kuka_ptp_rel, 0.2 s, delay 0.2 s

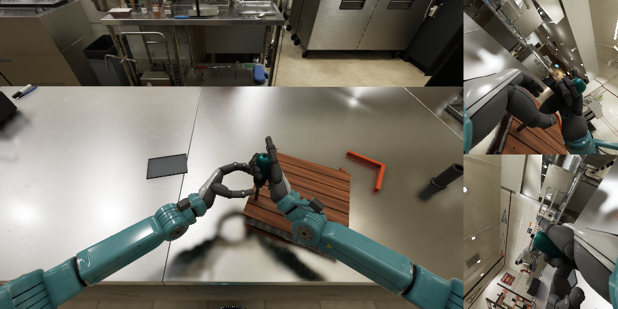R joints 25 35 -56 101 -129 -28 -94, 464 -28 222, 11 91 40, 99 -12 0, 0, tips 66 96 78, 20 29 79, 5 25 65. L joints 28 28 -59 95 35 10 88, 456 -45 148, 0 -100 7, -100 0 0, 58, tips 15 -10 124, 21 -83 125, 4 -82 125. Torso joints 298. Base. Head 0 48. Camera 151 0 592, 67 0 -74, 0 -100 0

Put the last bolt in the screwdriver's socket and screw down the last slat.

R: PTP_REL {A1 -0.21, A2 0.16, A3 0.31, A4 0.54, A5 0.19, A6 0.36, A7 -0.24}
L: PTP_REL {A1 0.73, A2 2.61, A3 -1.17, A4 0.12, A5 0.27, A6 2.08, A7 1.46}
L: GRIP(55.9)
